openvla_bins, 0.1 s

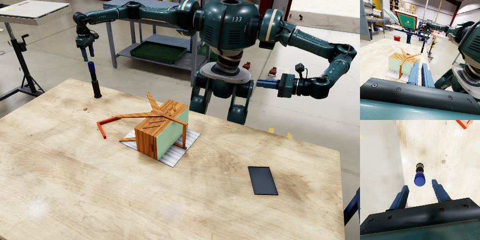R -518 -359 1429, 0 79 61, -22 59 -77, 60. L 315 -146 986, -90 -16 40, 42 -55 72, 9. Base. Camera 860, 1 -79 -61

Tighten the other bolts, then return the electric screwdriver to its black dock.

done
